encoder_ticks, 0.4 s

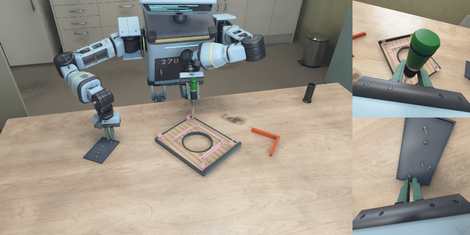R joints 99 71 -80 110 80 -82 -135, 458 -392 28, 0 0 -100, -11 -99 0, 9. L joints 131 9 -106 137 -141 105 -57, 422 6 168, 83 -8 -55, -9 -100 0, 31. Torso joints 355. Base. Camera 1480 -264 876, -79 14 -60, 18 98 -1
3177,2860,1136,3294,2960,1112,507,9,3536,2146,841,3604,446,3242,1398,31,355,0,0,2048

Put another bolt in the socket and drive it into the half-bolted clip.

3177,2858,1136,3292,2960,1112,500,12,3536,2145,842,3604,447,3243,1398,0,355,0,0,2048
